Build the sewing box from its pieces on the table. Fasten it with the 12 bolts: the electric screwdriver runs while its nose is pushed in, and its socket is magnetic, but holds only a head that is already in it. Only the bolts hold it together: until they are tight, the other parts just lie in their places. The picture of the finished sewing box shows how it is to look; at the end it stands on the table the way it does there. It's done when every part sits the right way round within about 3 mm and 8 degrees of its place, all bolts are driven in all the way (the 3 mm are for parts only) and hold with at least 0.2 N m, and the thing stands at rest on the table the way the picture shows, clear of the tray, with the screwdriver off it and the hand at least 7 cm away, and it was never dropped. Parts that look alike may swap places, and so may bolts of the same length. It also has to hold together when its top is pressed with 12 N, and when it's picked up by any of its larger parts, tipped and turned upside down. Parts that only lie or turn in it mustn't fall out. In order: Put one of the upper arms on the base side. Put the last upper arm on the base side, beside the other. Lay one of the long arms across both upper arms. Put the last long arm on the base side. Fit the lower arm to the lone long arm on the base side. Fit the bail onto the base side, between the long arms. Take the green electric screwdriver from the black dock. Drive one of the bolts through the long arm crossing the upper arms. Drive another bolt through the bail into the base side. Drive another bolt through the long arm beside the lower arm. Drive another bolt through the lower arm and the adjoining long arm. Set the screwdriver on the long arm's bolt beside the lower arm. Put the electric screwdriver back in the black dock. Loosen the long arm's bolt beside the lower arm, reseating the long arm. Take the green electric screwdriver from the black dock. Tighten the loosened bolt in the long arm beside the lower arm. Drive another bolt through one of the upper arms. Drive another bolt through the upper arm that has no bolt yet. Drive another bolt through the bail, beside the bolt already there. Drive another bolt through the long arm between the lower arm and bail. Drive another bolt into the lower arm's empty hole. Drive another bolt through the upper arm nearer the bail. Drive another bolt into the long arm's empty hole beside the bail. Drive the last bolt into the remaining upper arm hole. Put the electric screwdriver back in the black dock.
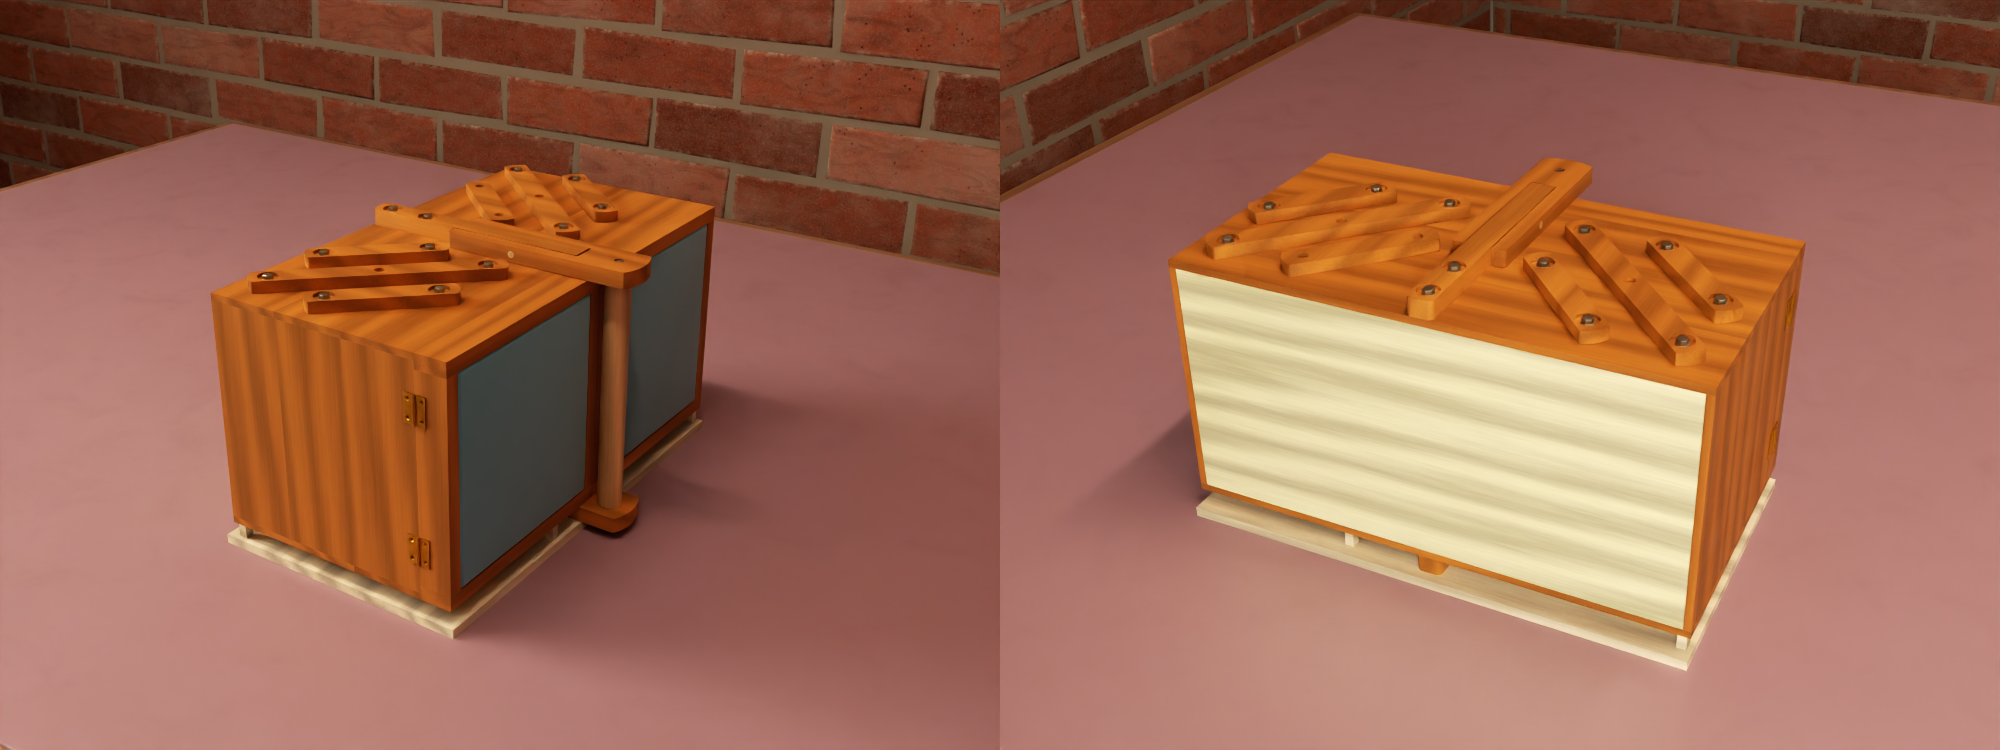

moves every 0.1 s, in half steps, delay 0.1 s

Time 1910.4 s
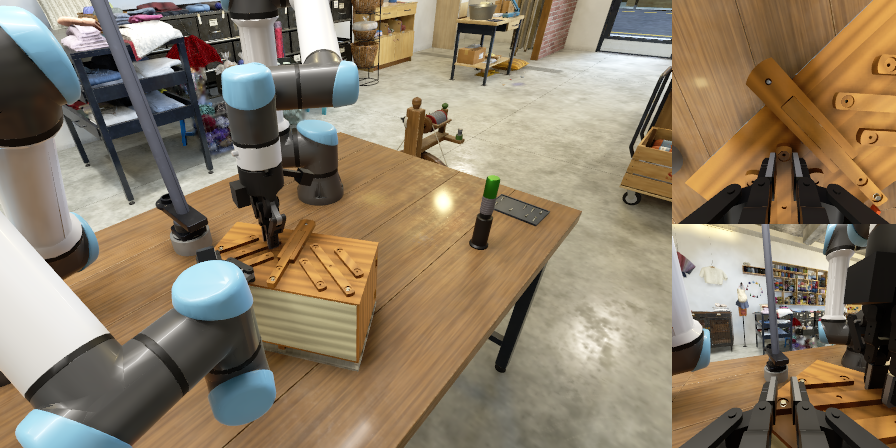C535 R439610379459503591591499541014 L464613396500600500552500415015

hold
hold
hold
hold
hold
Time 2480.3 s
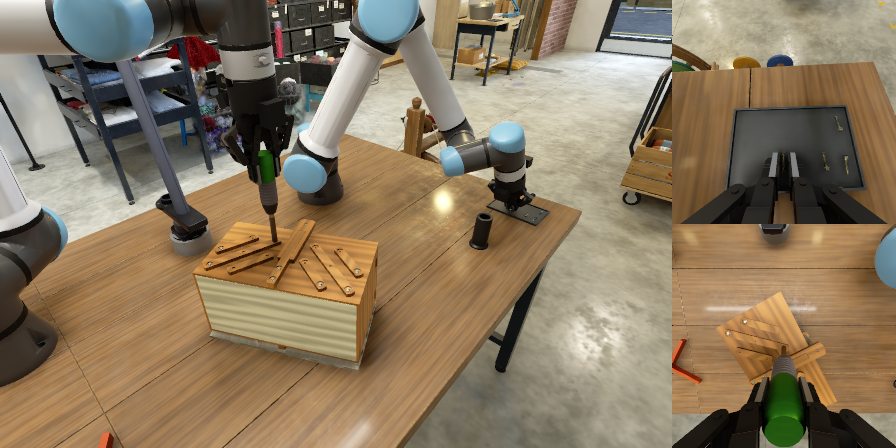C535 R465578397501600500569500572031 L621654487536587533568500426010

hold
hold
hold
hold
hold
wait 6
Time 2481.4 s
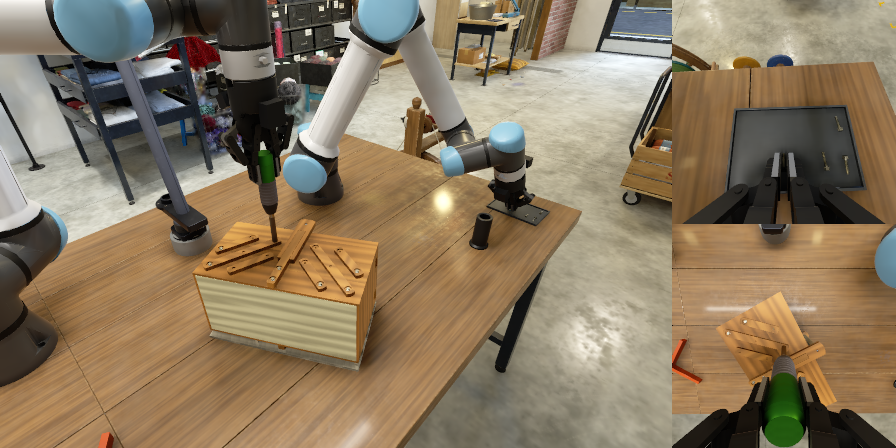C535 R465578397501600500569500572031 L621654487536587533568500426006

hold
hold
hold
L500498500
L500496500
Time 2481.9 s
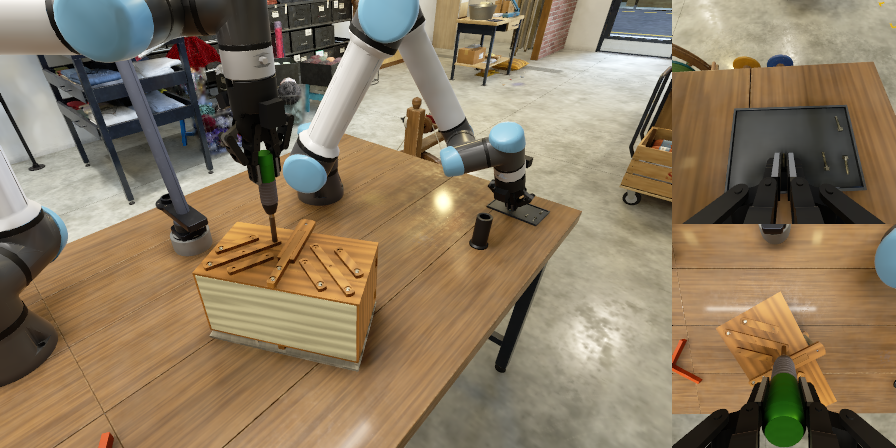C535 R465578397501600500569500572031 L621654487536587533568500426006

L500492500500504500500
L501488499500510500500
L501490499500518500500
L499496499500526500500
L500504500500522500500
